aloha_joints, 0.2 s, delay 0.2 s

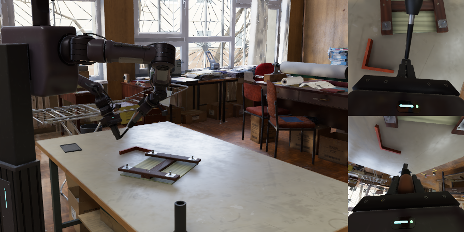R joints 84 53 -110 95 -35 28 29, 496 -116 234, 0 70 -71, -95 -22 -22, 34. L joints 72 29 -108 80 -38 9 -129, 495 18 116, 0 -51 -86, -100 -1 0, 2. Torso joints 852. Base. Camera -931 -1360 651, 80 57 -21, 58 -82 0
[1.262, 0.508, -1.883, 1.401, -0.655, 0.149, -2.251, 0.01, 1.469, 0.933, -1.912, 1.655, -0.608, 0.481, 0.503, 0.31, 0.852, 0.000, 0.000, 0.000]

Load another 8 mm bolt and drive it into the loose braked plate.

[1.265, 0.512, -1.879, 1.414, -0.654, 0.146, -2.246, 0.00, 1.528, 0.922, -1.999, 1.663, -0.549, 0.496, 0.225, 0.01, 0.852, 0.000, 0.000, 0.000]
